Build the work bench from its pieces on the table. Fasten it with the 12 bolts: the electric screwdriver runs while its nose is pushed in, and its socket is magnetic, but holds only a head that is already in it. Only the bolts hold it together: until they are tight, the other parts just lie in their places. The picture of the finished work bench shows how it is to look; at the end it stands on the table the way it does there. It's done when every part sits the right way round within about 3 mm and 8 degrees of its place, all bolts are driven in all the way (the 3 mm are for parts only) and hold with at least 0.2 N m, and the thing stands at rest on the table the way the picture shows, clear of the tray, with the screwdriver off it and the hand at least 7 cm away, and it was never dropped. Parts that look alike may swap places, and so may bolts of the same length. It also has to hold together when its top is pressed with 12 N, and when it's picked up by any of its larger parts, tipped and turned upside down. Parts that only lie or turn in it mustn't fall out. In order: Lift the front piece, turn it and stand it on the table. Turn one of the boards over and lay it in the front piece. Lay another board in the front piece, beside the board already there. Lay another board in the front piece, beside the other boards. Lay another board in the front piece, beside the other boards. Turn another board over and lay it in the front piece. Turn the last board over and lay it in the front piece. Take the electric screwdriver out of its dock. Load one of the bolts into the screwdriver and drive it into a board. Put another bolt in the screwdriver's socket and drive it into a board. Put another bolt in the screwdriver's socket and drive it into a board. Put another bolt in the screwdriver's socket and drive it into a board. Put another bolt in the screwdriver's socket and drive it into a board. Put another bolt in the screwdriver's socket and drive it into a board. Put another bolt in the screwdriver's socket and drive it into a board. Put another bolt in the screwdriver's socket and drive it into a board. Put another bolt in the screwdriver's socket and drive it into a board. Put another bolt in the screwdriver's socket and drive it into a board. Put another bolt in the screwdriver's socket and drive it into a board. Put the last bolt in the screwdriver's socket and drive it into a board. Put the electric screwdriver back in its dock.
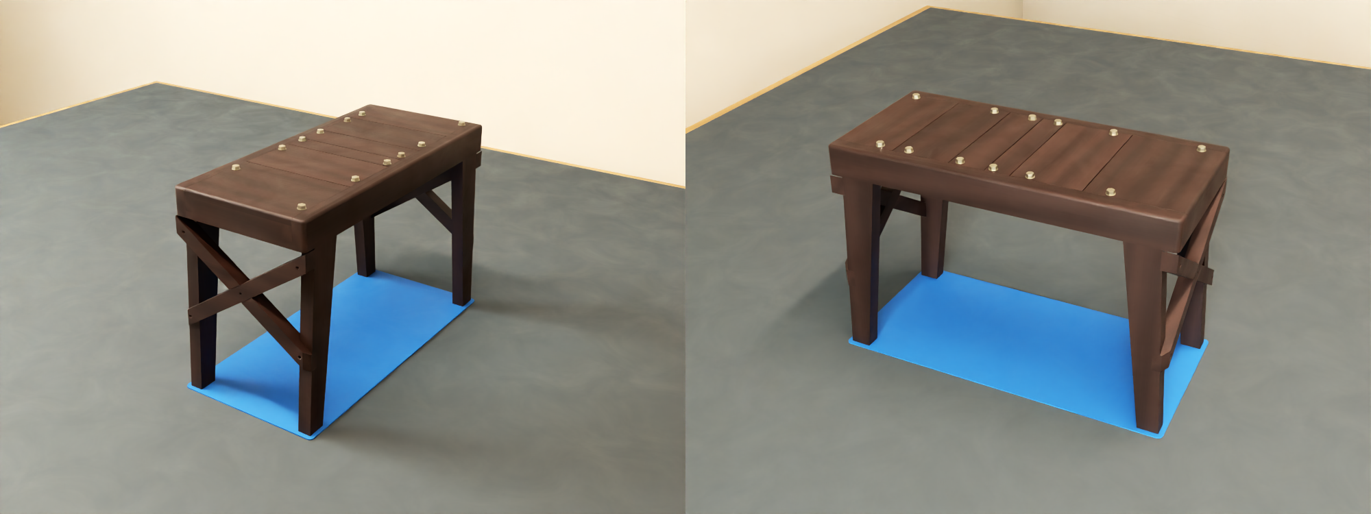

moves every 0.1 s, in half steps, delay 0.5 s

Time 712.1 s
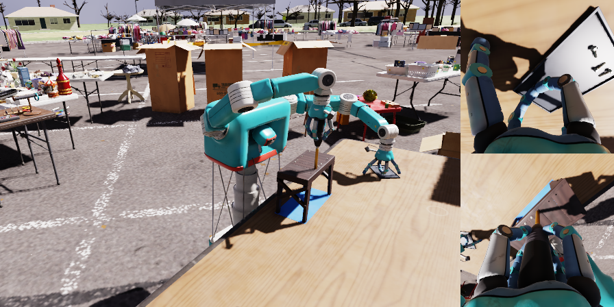C523 R579606532500600501419500558028t500479622i520500623m500521622r480500622e508565523 L684684608500600498504502600000t500505611i585500617m500494611r416500617e654610673

Ri467499479m503467479r531499480 Lt500502500m500498500
Ri467499479m503467479r531499480 Lt500504500i501500500m500496500
Ri467499479m503467479r531499480 Lt500504500m500496500
Ri467499479m503467479r531499480 Lt500503500
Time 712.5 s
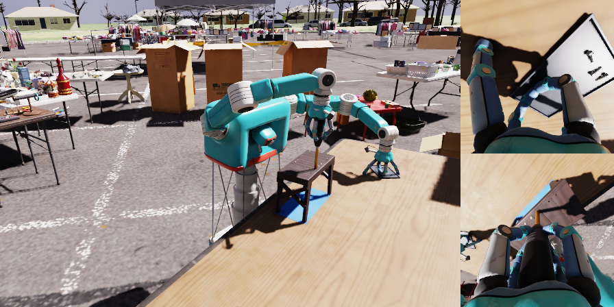C523 R579606532500600501419500558028t500479622i521500623m500521622r480500622e508565523 L684685609500600500504500600000t500505611i583500618m500494611r416500618e654611672

Ri467499479m503467479r531499480 Lt500502500
Ri467499479m503467479r531499480
Ri467499479m503467479r531499480
Ri467499479m503467479r531499480 Li500500499
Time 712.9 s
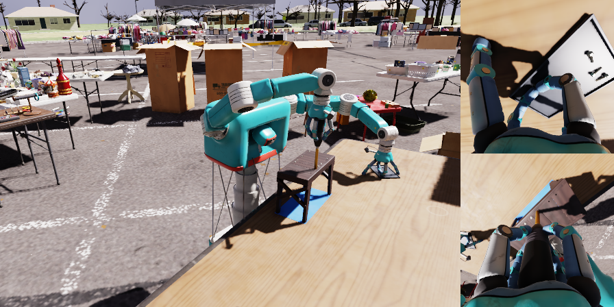C523 R579606532500600501419500558028t500479622i521500623m500521622r480500622e508565523 L684685609500600500504500600004t500508611i585500617m500491611r416500617e654611672

Ri467499479m503467479r531499480
Ri467499479m503467479r531499480
Ri467499479m503467479r531499480 Li499500500
Ri467499479m503467479r531499480 Li499500501
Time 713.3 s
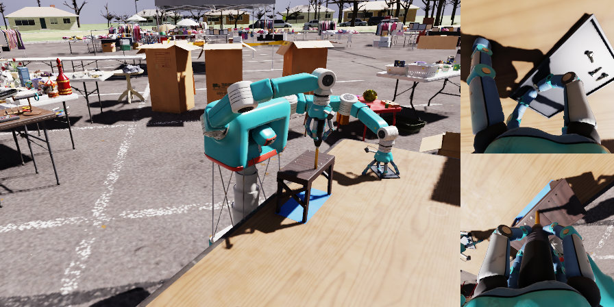C523 R579606532500600501419500558028t500479622i521500623m500521622r480500622e508565523 L683685609500600500504500600007t500510611i585500617m500489611r416500617e654611672

Ri467499479m503467479r531499480
Ri467499479m503467479r531499480 L502500501r501500501
Ri467499479m503467479r531499480 L502502501
Ri467499479m503467479r531499480 L500504500i499500501
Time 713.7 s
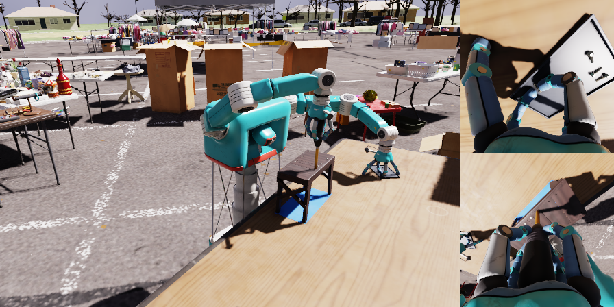C523 R579606532500600501419500558028t500479622i521500623m500521622r480500622e508565523 L684686609500600500504500600007t500510610i586500616m500489611r416500617e654611672

Ri467499479m503467479r531499480 L500508500
Rt501523487m503467478r531499479 Lt500496501i510500492m500505500r488500491
R500506500t501523487m503467478r531499479 L499508502
Ri467499479m503467479r531499480 Lt500496500i509500493m500505500
Ri467499479m503467479r531499480 Lt500496501m500504501
Ri467499479m503467479r531499480 Lt500499500i501500499m500501499r499500499
Ri467499479m503467479r531499480 Lt500498498i498500502m500504497r502500502
Ri467499479m503467479r531499480 Li497500503r504500504
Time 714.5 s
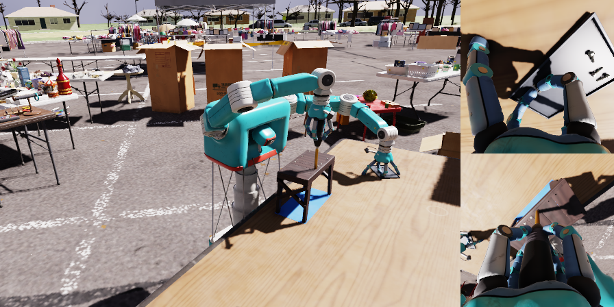C523 R579606532500600501419500558028t500479622i521500623m500521622r480500622e508565523 L684686609501600500504500600001t500507610i592500612m500493610r408500612e654612672

Ri467499479m503467479r531499480 Lt500499499i497500503r505500504
Ri467499479m503467479r531499480 Li495500504r503500502
Ri467499479m503467479r531499480 Li495500504m500503498r502500502
Ri467499479m503467479r531499480 L499500502i496500503r503500502
